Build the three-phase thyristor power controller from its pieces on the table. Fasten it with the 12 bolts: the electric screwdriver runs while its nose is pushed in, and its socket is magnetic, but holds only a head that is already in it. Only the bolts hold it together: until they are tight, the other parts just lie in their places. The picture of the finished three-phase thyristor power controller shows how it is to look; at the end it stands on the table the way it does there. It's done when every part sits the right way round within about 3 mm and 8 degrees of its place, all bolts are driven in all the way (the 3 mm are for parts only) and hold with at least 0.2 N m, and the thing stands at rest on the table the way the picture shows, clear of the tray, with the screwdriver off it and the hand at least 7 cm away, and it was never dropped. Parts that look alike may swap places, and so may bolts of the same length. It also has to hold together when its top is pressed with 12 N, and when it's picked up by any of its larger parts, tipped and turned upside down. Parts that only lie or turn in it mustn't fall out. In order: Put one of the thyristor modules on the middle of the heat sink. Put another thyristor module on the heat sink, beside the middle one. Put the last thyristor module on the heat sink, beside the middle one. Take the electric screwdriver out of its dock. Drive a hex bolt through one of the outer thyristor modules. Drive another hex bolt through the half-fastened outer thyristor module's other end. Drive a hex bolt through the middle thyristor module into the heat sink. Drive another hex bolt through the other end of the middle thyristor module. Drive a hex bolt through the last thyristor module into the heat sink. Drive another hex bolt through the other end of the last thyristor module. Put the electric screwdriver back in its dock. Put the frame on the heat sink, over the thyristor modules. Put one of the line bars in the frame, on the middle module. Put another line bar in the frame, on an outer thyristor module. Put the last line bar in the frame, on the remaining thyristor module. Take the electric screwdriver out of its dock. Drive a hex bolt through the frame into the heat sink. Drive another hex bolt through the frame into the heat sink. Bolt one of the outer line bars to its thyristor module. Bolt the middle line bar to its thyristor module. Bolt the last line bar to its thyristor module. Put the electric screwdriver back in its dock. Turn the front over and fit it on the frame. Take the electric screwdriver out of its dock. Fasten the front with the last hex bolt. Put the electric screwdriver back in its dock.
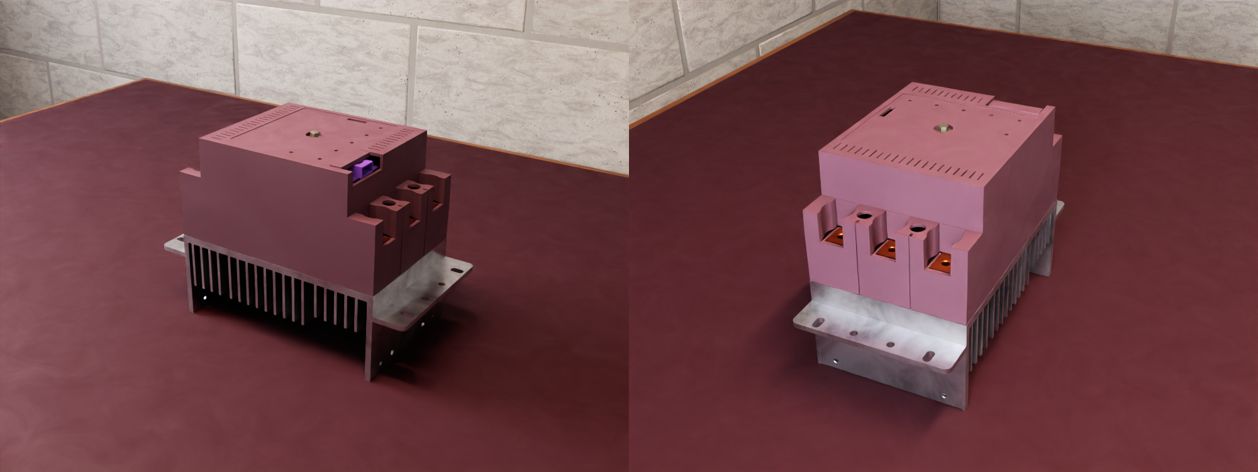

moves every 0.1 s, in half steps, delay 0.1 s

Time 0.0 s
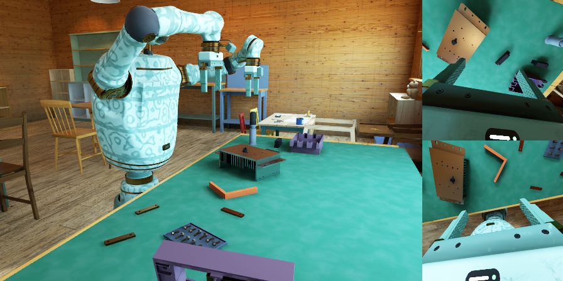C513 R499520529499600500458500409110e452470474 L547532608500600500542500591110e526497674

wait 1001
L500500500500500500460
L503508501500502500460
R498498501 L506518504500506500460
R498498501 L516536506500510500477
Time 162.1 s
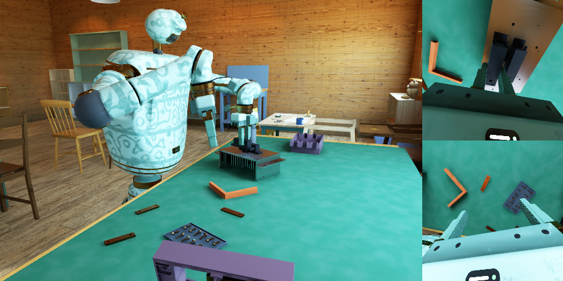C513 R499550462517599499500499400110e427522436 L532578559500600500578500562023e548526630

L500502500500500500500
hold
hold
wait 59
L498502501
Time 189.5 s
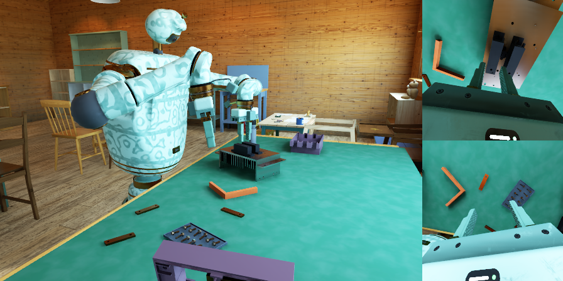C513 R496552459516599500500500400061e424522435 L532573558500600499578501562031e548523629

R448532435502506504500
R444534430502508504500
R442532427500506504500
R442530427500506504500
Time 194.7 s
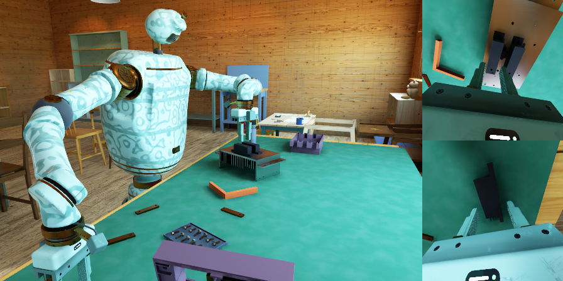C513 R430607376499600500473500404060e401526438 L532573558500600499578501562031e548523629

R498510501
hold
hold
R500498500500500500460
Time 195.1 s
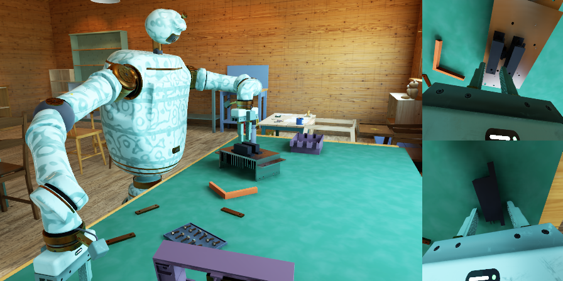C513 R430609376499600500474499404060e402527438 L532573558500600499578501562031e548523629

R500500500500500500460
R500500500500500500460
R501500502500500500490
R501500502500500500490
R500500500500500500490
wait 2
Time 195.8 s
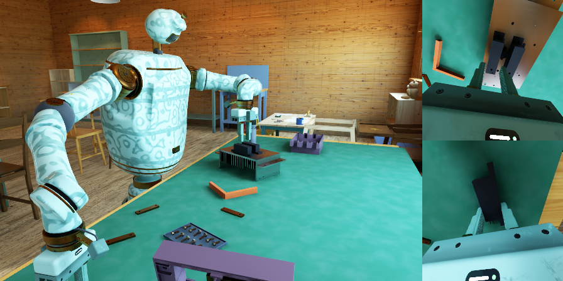C513 R430609376499600500473500404036e402527438 L532573558500600499578501562031e548523629

hold
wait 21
R499496503 L499496498500498500517
R499492503 L499490492496496502500
R500480500 L499478483493492503500
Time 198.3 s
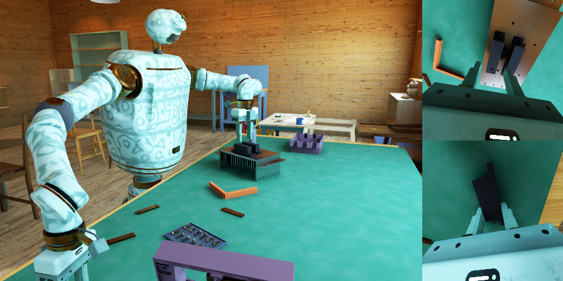C513 R430608377499600500473499404036e402527438 L532572557500600499578501563048e548523629

R500466500 L500462474488484507500
R503456507502500499500 L501446462482478510500
R512454523506500498500 L501436452481474512500
R522458541509502496500 L499432446480472515500e504482483
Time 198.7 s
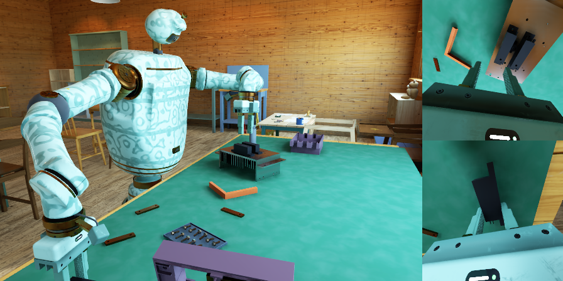C513 R431601378499600500473500404036e399523438 L533563550495599488568513572048e549520628

R534466559513502494500 L501430445478472516500
R543472575517502493500 L501432447478472516500
R549472584518502492500 L501436452480476515500
R550474587518502492500 L501448461487480514500
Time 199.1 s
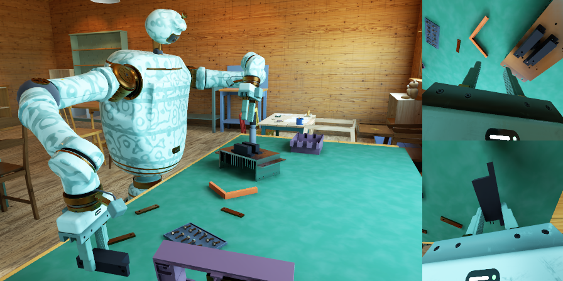C513 R439594391504599510472510404036e394515439 L533547538487595471549531581048e549515624

R551476589518502492500 L500466474491486510500
R552478591518502492500 L499482487493494505500
R551478589518504492500 L501492497496498502500
R549478590520504491500
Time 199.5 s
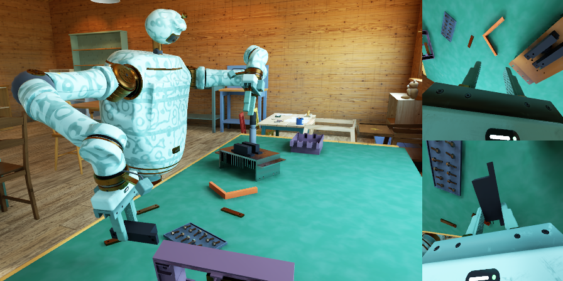C513 R451589411509597522472524407036e391510440 L533541533484592464539539583048e550512621

R550476587520502491500
R552474586518502492500
R552476591518502492500
R553476593518502492500 L498498501
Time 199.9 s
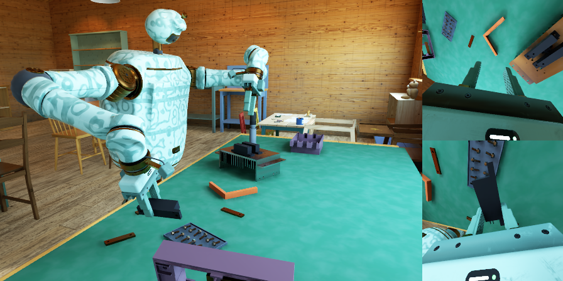C513 R462583430515593534471537412036e391509440 L533541533483592464539539583048e550512622

R556476589518502492500
R555476587520502491500
R552476586520502491500 L500500500
R550476587518502492500
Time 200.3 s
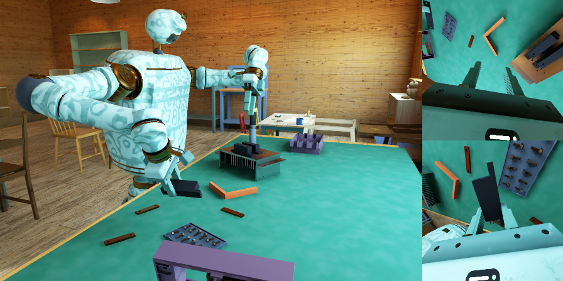C513 R474579449521586547472551418036e393513439 L533541533484592464539539583048e550512622

R551476589518502492500
R551476589518502492500e528530494
R550474587518504492500
R549474588518502492500
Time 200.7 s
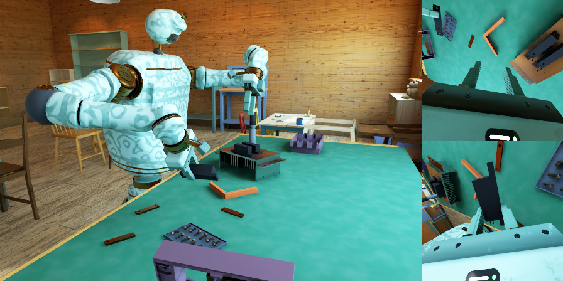C513 R485574469526578557474563426036e398519438 L533541533484592464539539583048e550512621

R549474588519502494500
R550474587519502494500
R550474587517502493500
R549472588517502493500
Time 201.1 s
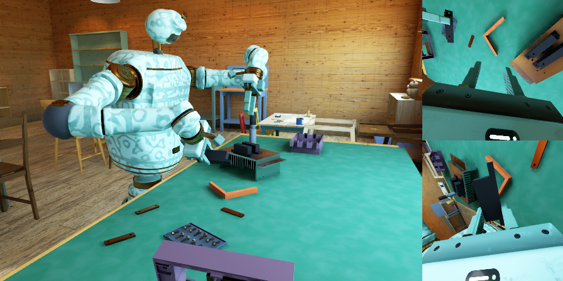C513 R496568488530568567476573436036e407528437 L533541533484592464539539583048e550512621

R548472586518502492500
R547474584518502492500
R549474584518502492500
R550474585519502494500
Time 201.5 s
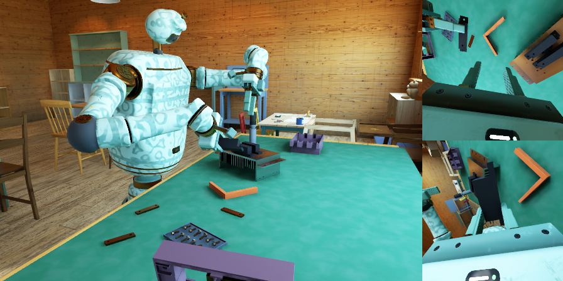C513 R507562507534557575479582447036e420538439 L533541533484592464539539583048e550512621

R550476587519502494500
R549478584517502493500
R543478575515502494500
R535480561513502494500
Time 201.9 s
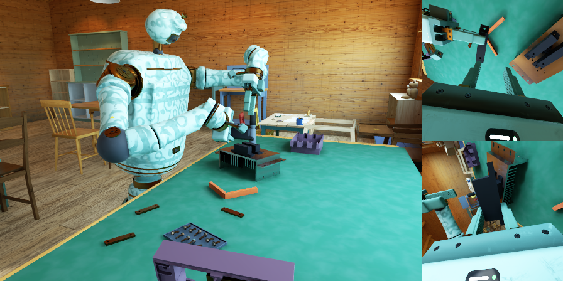C513 R518557526536545581482589458035e435547445 L533541533484592464539539583048e550512621

R525486539509502496500
R514492522
R507496510
hold
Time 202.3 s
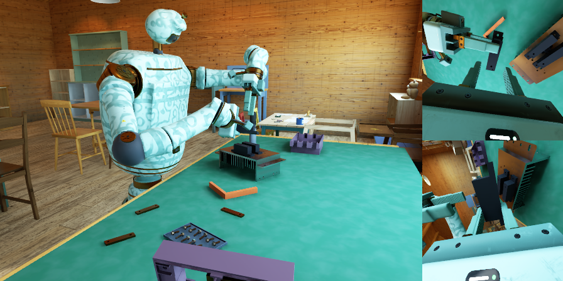C513 R523555533538540584484592463035e443551449 L533541533484592464539539583048e550512621

hold
hold
hold
R498500501
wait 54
L498502501
L497508499
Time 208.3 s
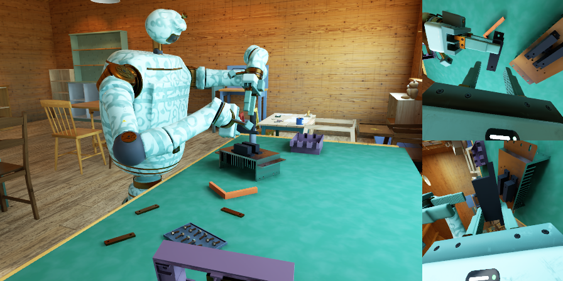C513 R523555534538540583484592463035e443551450 L533541533484592464539540583048e550512621

L498520494
L495532489
R500498500502500499500 L493538488e497532488
L490540487
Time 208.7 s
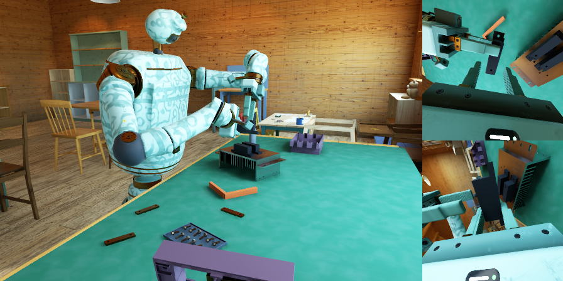C513 R524555534538540583484592463035e443551450 L532546531483592464539539583048e549515621

L491536489
L494528492
L495520493
L496510495
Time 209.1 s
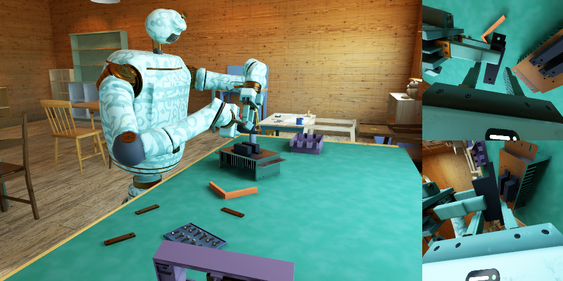C513 R524555534538539584484592464035e443551450 L531554529483592464539539583048e549521618

L498504496
L500502500
hold
hold
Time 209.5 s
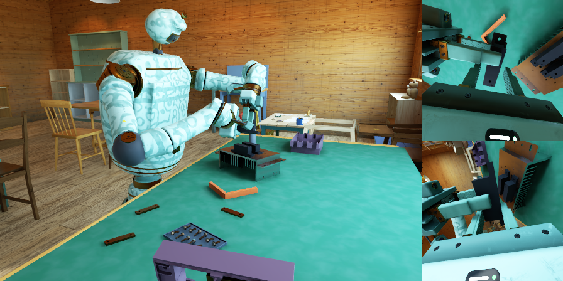C513 R524555534538539584484592464035e443551450 L531555528484592464539539583048e549522618

L498498501500500500460
L498498501500500500460
L498500501500500500460
L500500500500498500477
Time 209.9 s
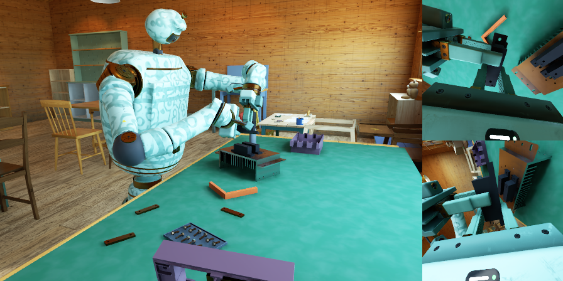C513 R524555534538539584484592464036e443551450 L530555528483592464539540583023e549522618

hold
hold
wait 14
R497498499500502500514
hold
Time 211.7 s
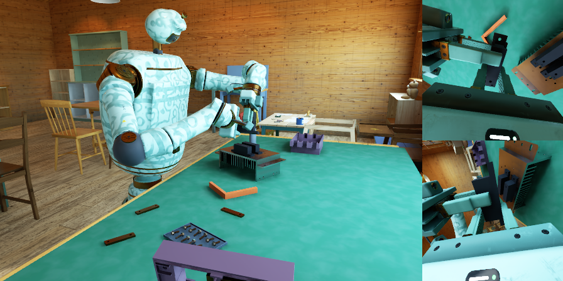C513 R524555534538539584484592464035e443551450 L530555528483592464539540583023e549522618

L501500502
hold
hold
R498498496
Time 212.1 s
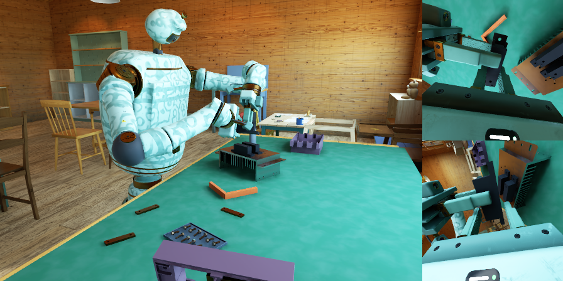C513 R523555533538539584484592464049e443551450 L531555528484592464539540583023e549522618

R494494487
R487488475497500499500
R481484460496500500500 L498498501502502499500
R476482443487498499500 L501502508501504497500
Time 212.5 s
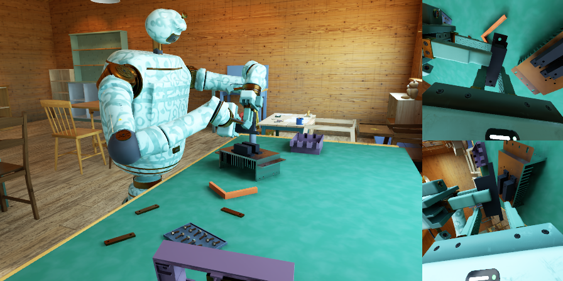C513 R522553529538540583484592463049e441549448 L531555528484592464539540583023e549522618

R472486429476498499500 L508506518503504497500
R472490419462496499500 L517512539506510493500
R472496410450494500500 L524520555511514489500
R471498406444492502500 L529526568514518487500
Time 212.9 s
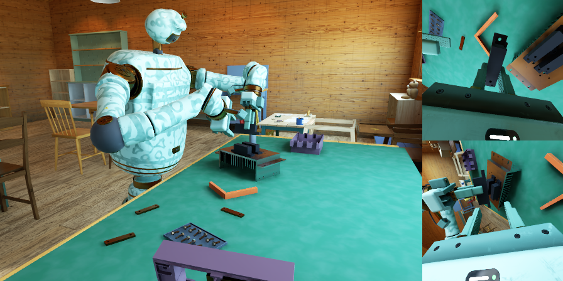C513 R515551513537557573485581443049e433539441 L533557534486594468546535582023e549522621

R466500401442490503500 L533528577516522487500e496504547
R466498399442488503500 L535526581516522487500
R465496398442488507500 L537524582516522487500
R467496397441486510500 L535526581517522488500
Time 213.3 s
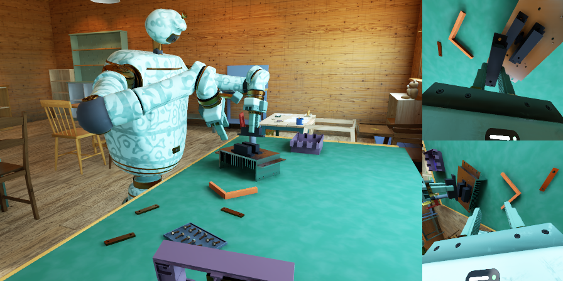C513 R508551491531584545490550414049e428526436 L541564551492598480561520577023e548523632

R467498399444486511500 L533528577518522490500
R471498406448486511500 L531534572518522490500
R475496417457488512500 L527540562516520491500
R483496440470492511500 L521538543512514493500
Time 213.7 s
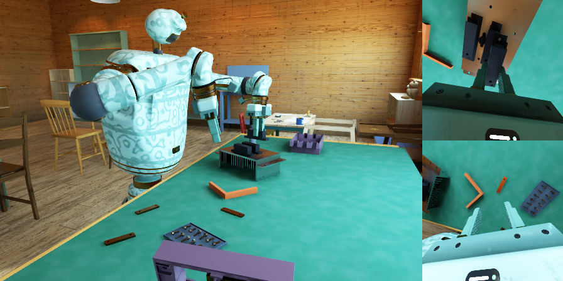C513 R501550469521597512497512401049e426517435 L548571568497600494574506567023e546523642

R489498463479494507500 L514534527508508494500e493522509
R495500483 L506524513506504498500
L501514506502502499500
hold
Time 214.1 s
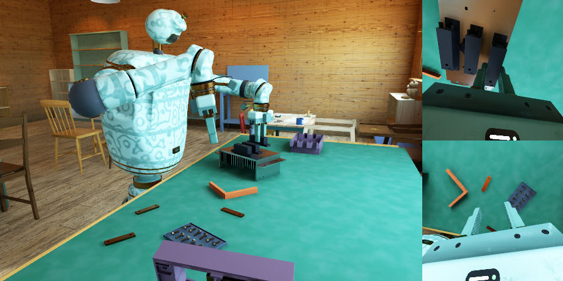C513 R499550462517599500501500400049e425515435 L551578573500600499578501562023e544527645

hold
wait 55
L500500500
L498504501
L498510501
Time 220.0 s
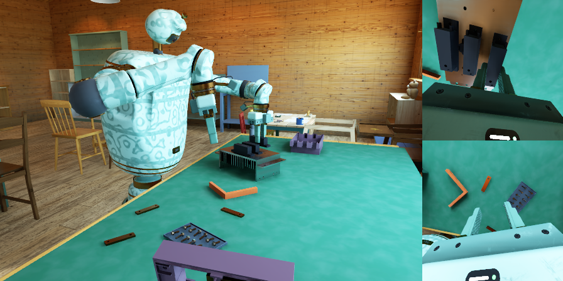C513 R499550462517599500500500400049e426515435 L551578573500600499578500562023e544528645

L498514501
L498516501
L498516501
L498512501
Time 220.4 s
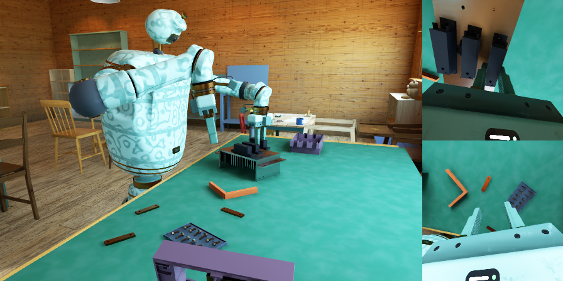C513 R499550462517599500500500400049e426515435 L551582573500600499578501562023e544529646

L498508501
L498506501
L501504502500500500500
hold
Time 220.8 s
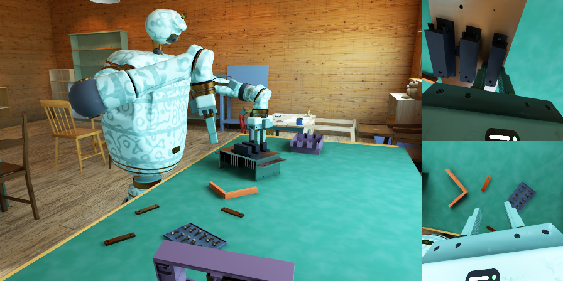C513 R499550462517599500500500400049e426515435 L551584573500600499578501562023e543531646

L500504500500500500500
hold
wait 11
L501504502500500500515
L501504502500500500508
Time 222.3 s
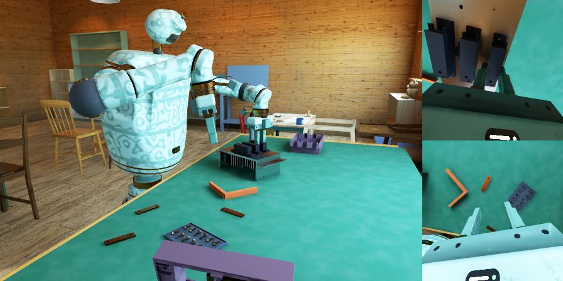C513 R499550462517599500500500400049e426515435 L551584573500600499578501562028e543531646

L500500500
hold
hold
L500494500
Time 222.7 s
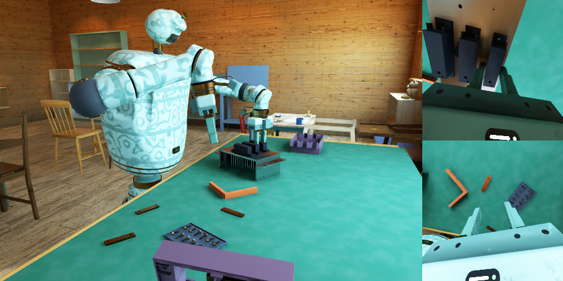C513 R499550462517599500500500400049e426515435 L551584573500600499578501562031e543531646

L500484500
L498472501
L498464501
L498462501
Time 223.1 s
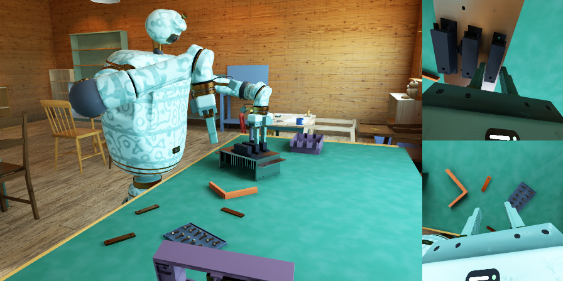C513 R499550462517599500500500400049e426515435 L551580573500600499578501562031e544529646

L500464500
L501474502
L501484502
L500492500
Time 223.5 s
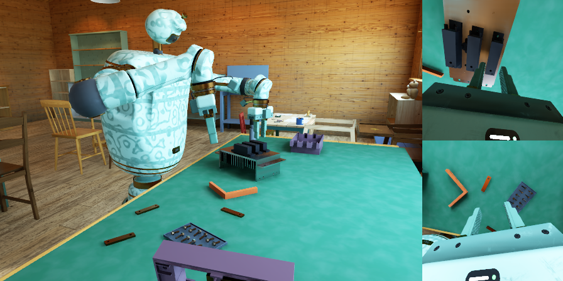C513 R499550462517599500500500400049e426515435 L551573573500600499578501562031e545524646

hold
hold
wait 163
L498498501
L498494501
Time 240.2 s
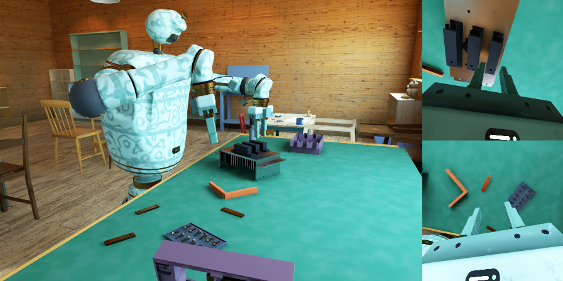C513 R499550462517599500500500400049e426515435 L551573573500600499578501562031e545524646

L498488501
L500482500
L500480500
L498482501
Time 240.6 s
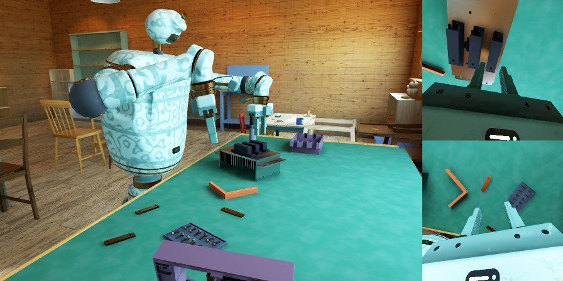C513 R499550462517599500500500400049e426515435 L551570573500600499578501562031e545522646

L498488501
hold
L500498500
hold
hold
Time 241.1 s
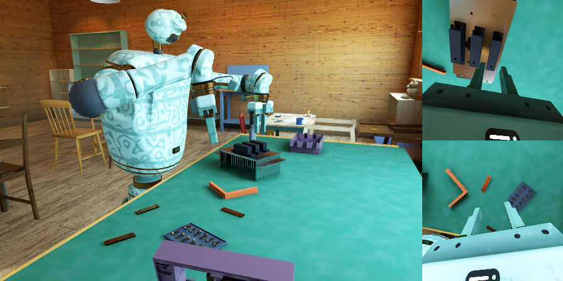C513 R499550462517599500500500400049e426515435 L551568573500600499578501562031e545520645

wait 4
B498496500
B493489500
B487480500
B483473500
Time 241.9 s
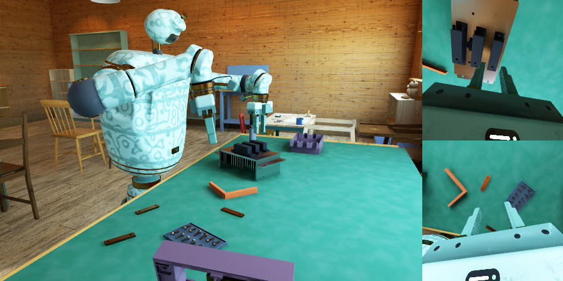C513 R498550461517599500500500400049e424515433 L549568572499600499578501562031e543520644

B479468500
B477464500
B477463501
B478465501
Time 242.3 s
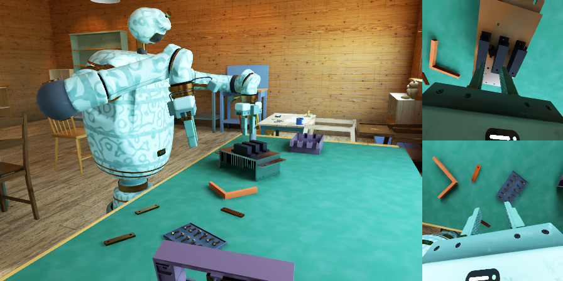C513 R483550452517599500500500400049e410515424 L535568563500600499578501562031e529520635

B480469500
R501498502 B484476500
B490484500
B496492500
